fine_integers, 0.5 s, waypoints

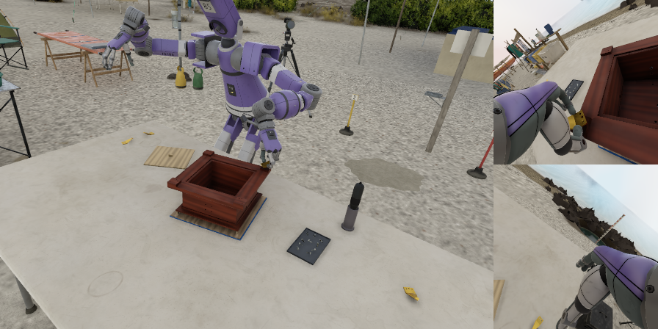R 554 -225 400, 0 0 -100, 100 0 0, 96, tips 15 -12 123, 21 106 124, 4 106 125, -13 107 122. L 461 537 157, 2 3 -100, -49 -87 -3, 14, tips 18 -27 107, 18 -66 109, 6 -45 63, -10 -43 55. Base. Camera 1389 1104 763, -71 -51 -49, -61 79 7
55398,-22516,40003,22212,22202,45,9600,1494,-1195,12309,2112,10564,12424,394,10618,12530,-1255,10668,12163,46122,53725,15674,-30072,7949,-236,1381,1793,-2666,10693,1787,-6562,10865,630,-4531,6252,-1026,-4340,5547,0,0,0

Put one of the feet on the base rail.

55391,-22517,40007,22212,22203,48,9600,1493,-1193,12310,2112,10562,12425,394,10616,12531,-1256,10666,12164,45775,53871,15105,-30025,8132,-227,0,1830,-3370,10392,1901,-5756,10519,631,-4504,6316,-1025,-4347,5550,-9,9,0
